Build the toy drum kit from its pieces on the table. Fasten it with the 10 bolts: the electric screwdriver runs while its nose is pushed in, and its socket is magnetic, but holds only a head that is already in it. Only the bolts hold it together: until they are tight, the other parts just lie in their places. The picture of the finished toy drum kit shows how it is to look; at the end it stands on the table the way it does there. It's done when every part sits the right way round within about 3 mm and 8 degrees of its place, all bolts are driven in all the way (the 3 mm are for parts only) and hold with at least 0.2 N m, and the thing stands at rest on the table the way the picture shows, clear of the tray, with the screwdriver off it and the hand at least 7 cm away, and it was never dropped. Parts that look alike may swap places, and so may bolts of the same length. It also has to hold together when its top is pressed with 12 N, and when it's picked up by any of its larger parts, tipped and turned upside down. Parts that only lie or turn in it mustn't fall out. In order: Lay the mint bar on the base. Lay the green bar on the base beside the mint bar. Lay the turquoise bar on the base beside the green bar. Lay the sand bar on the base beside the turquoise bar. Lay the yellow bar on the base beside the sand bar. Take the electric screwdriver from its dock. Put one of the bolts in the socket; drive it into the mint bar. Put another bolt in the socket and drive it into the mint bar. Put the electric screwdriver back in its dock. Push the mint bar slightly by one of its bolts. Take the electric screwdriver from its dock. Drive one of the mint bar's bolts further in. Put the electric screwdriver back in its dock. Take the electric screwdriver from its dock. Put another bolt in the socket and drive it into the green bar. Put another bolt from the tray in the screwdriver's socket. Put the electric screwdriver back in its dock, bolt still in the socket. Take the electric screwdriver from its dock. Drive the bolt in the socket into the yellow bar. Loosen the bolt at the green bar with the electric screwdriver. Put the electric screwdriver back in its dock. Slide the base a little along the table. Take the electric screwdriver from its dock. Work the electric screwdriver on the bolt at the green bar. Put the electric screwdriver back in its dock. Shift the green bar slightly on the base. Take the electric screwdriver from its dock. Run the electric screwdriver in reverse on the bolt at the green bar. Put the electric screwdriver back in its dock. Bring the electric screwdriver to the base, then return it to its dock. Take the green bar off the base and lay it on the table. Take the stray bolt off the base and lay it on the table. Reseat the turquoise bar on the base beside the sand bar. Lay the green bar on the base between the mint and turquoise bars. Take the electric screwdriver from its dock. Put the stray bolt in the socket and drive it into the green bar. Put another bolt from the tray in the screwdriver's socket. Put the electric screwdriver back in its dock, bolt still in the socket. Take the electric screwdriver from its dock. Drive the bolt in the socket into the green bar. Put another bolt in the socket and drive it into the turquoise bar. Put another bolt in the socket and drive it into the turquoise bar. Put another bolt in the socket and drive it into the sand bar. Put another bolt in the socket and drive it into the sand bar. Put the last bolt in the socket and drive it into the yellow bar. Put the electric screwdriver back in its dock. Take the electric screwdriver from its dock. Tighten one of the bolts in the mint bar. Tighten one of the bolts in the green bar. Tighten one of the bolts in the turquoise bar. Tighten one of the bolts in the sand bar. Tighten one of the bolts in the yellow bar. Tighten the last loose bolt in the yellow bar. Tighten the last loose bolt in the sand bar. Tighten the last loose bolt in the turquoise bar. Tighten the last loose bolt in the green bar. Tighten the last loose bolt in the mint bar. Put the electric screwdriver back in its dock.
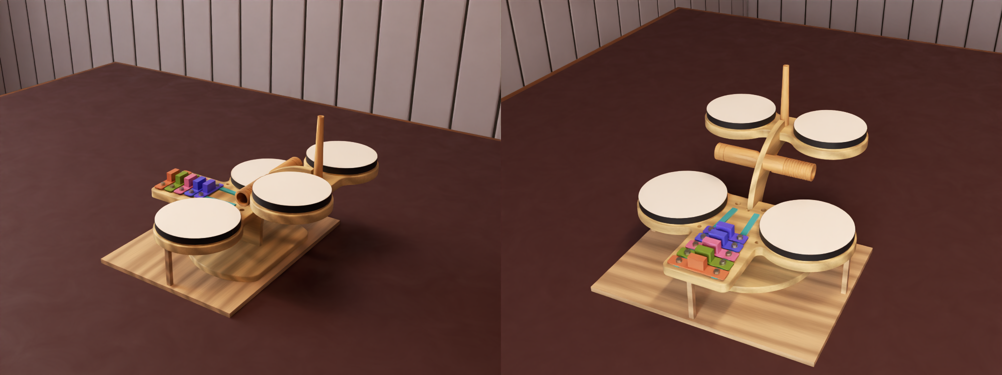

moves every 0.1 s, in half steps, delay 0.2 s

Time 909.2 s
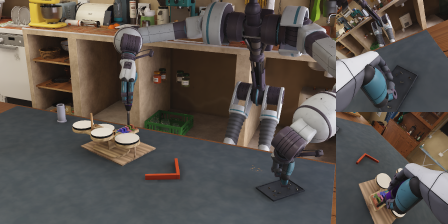C521 R456644662495600497489497401024t522536653i533579654m509582654e447603802 L602689558504600503496503400000t524455633i527428636m509446593e671601599

R501500502
R499500503
hold
R498498501
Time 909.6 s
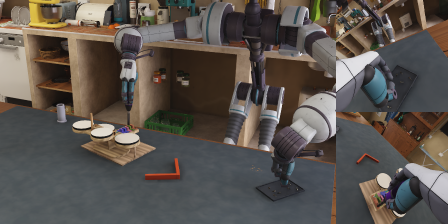C521 R456644662495600497489497401024t522536653i533579654m509582654e447602803 L602689558504600503496503400000t524455633i527428636m509446593e671601599

R497500499
hold
hold
R500498500
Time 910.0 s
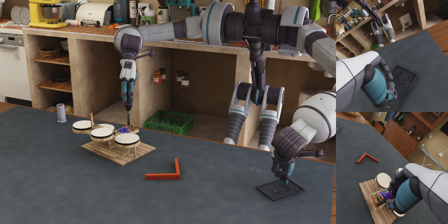C521 R456645662495600497489497401024t522536653i533579654m509582654e447602803 L602689558504600503496503400000t524455633i527428636m509446593e671601599

hold
hold
hold
hold
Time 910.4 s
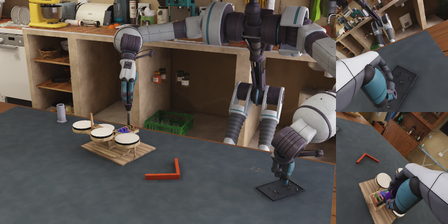C521 R455645662495600497489497401024t522536653i533579654m509582654e447602803 L602689558504600503496503400000t524455633i527428636m509446593e671601599

hold
hold
hold
hold
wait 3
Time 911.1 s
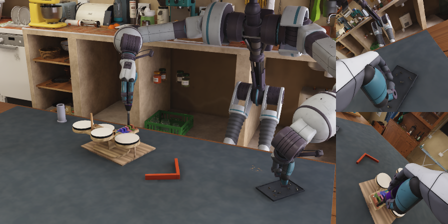C521 R455645662495600497489497401024t522536653i533579654m509582654e447602803 L602689558504600503496503400000t524455633i527428636m509446593e671601599

hold
hold
hold
hold
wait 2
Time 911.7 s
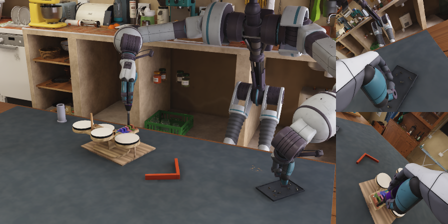C521 R455645662495600497489497401024t522536653i533579654m509582654e447602803 L602689558504600503496503400000t524455633i527428636m509446593e671601599

hold
hold
hold
hold
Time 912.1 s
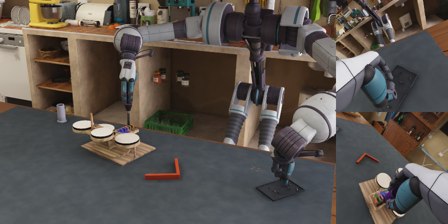C521 R455645662495600497489497401024t522536653i533579654m509582654e447602803 L602689558504600503496503400000t524455633i527428636m509446593e671601599

hold
R500500500
R500504500
R500508500
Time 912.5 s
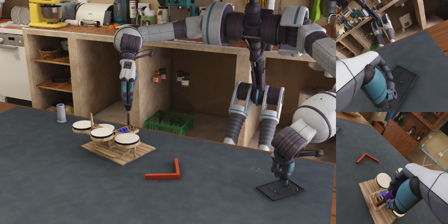C521 R455645662495600497489497401024t522536653i533579654m509582654e447602803 L602689558504600503496503400000t524455633i527428636m509446593e671601599

R500512500
R500512500
hold
hold
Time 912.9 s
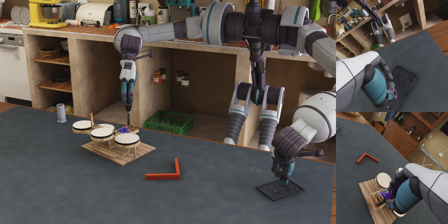C521 R456645662495600497489497401024t522536653i533579654m509582654e447602803 L602688558504600503496503400000t524455633i527428636m509446593e671601599

R500508500
hold
hold
R500508500
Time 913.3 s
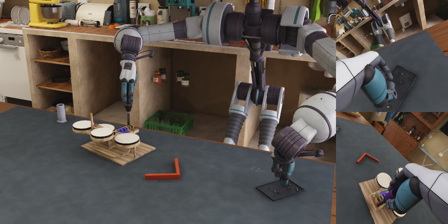C521 R456646662495600497489497401024t522536653i533579654m509582654e447602803 L602689558504600503496503400000t524455633i527428636m509446593e671601599

hold
R500506500
R498502501
R498498501
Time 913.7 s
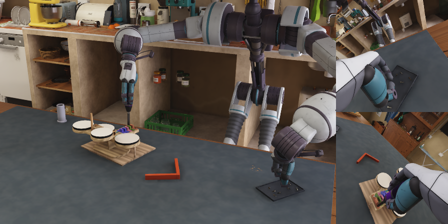C521 R456646662495600497490497401024t521536653i533579654m509582654e447602803 L602689558504600503496503400000t524455633i527428636m509446593e671601599

R500498500
R502498499
R502498499
R500496500
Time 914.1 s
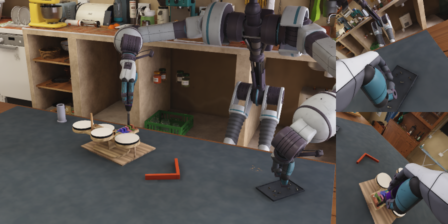C521 R456645662495600497489497401024t522536653i533579654m509582654e447602803 L602689558504600503496503400000t524455633i527428636m509446593e671601599

R500494500
R501492502
R501490502
hold
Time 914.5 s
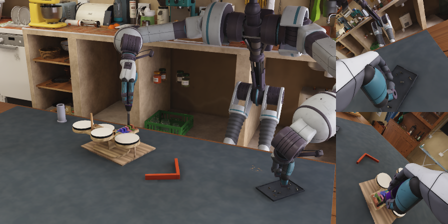C521 R456645662495600497489497401024t522536653i533579654m509582654e447602803 L602689558504600503496503400000t524455633i527428636m509446593e671601599

hold
R500496500m499486495
hold
hold
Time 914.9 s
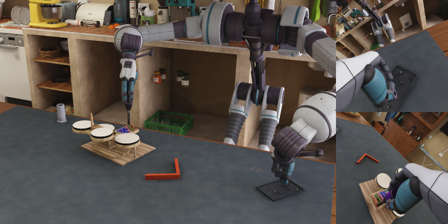C521 R456644662495600497489497401024t522536653i533579654m509582654e447601803 L602689558504600503496503400000t524455633i527428636m509446593e671601599

Rt501522493
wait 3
R500496500
R500492500
R500482500
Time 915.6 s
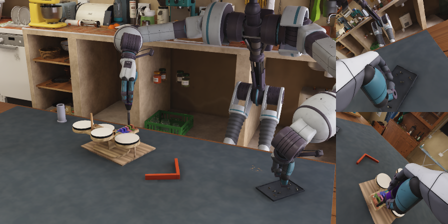C521 R456644662495600497489497401024t522536653i533579654m508582654e447602803 L602689558504600503496503400000t524455633i527428636m509446593e671601599

R498472501
R498472501
R500480500
R503490501
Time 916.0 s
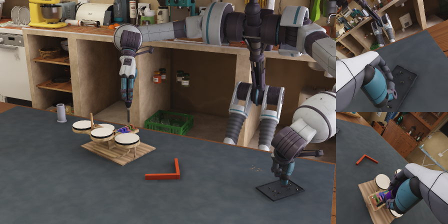C521 R455639662495600497489497401024t522536653i533579654m508582654e447600802 L602689558504600503496503400000t524455633i527428636m509446593e671601599

hold
hold
R500498500
hold
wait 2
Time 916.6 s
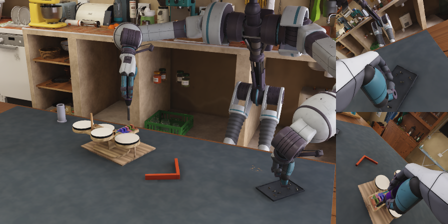C521 R456638662495600497489497401024t522536653i533579654m508582654e447600802 L602689558504600503496503400000t524455633i527428636m509446593e671601599

hold
hold
hold
hold
Rm500485494
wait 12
Rt500522493
hold
hold
hold
hold
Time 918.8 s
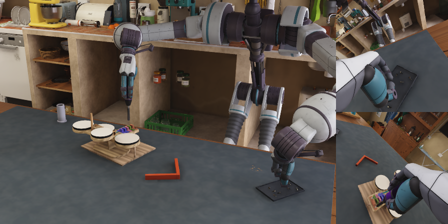C521 R456638662495600497489497401024t522536653i533579654m509582654e447600802 L602689558504600503496503400000t524455633i527428636m509446593e671601599

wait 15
Rt501522493
hold
hold
hold
hold
hold
hold
R498496501500502500500
R489494509500504500500
R480492517500508500500e500432526
R473490521500510500500e499376529
R473490517500510500500e501342521
R473490517499510498500
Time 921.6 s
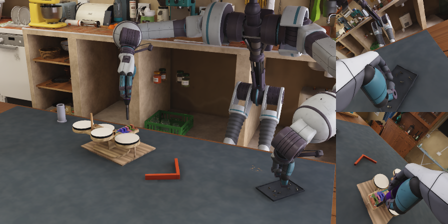C521 R452638665495600498485497401024t522536653i533579654m509582654e447587806 L601688558504600503496503400000t524455633i527428636m509446593e671601599

R472490515499510498500e514376508
R456486525498516501500
R435488543500524500500
R416484554500528500500
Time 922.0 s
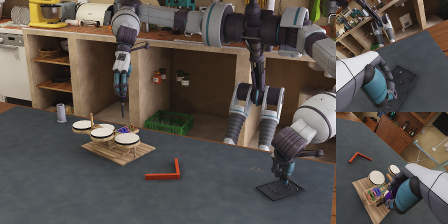C521 R447636668495600498478497402024t522536653i533579654m509582654e449561808 L602689558504600503496503400000t524455633i527428636m509446593e672601599

R414482551500530500500
R416484547500530500500
R411486550500532500500
R406486554500532500500
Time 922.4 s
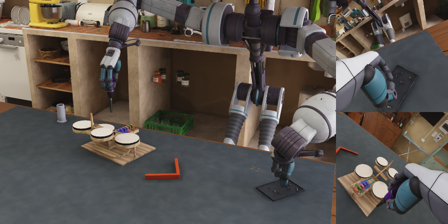C521 R430633678495600498459497409024t522536653i533579654m509582654e455546813 L602688558504600503496503400000t524455633i527428636m509446593e672601599

R408486553500532500500
R408488553501532502500
R406492554501532502500
R404496555501534502500
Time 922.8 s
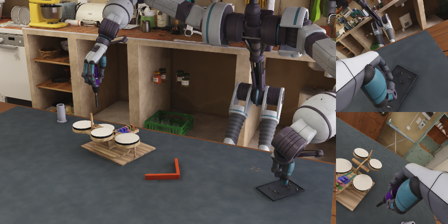C521 R411631689496600499439497421024t522536653i533579654m509582654e459540815 L602689558504600503496503400000t524455633i527428636m509446593e672601599

R408496553501534502500
R414496551501532502500
R415496548501530502500
R413498549501530502500
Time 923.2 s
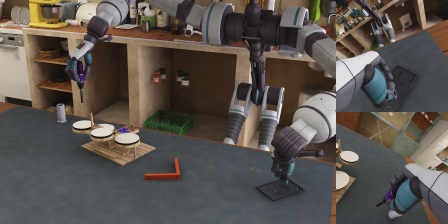C521 R391630700496600500422497438024t522536653i533579654m509582654e459539816 L602689558504600503496503400000t524455633i527428636m509446593e672601599

R413500549500530500500
R420502545500528500500e489510490
R433502537501522502500
R451502528502516503500
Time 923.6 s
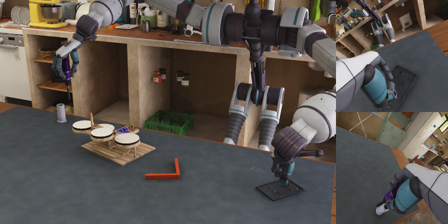C521 R373631711497600500410498456024t522536653i533579654m509582654e457542814 L602689558504600503496503400000t524455633i527428636m509446593e672601599

R471502518501512502500
R486498508
hold
R500498500
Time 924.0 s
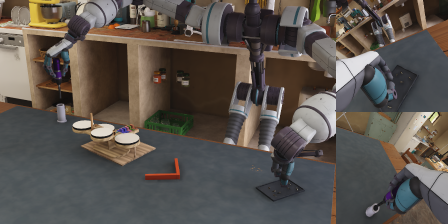C521 R363631716497600501406498466024t522536653i533579654m509582654e456543813 L602689558504600503496503400000t524455633i527428636m509446593e671601599

hold
hold
hold
hold
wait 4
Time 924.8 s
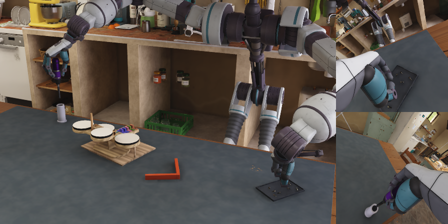C521 R363631716497600501406497466024t522536653i533579654m509582654e456544813 L602689558504600503496503400000t524455633i527428636m509446593e671601599

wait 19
R501502502
R501508502
R500520500501500502500
R500530500
R500542500
R499548498
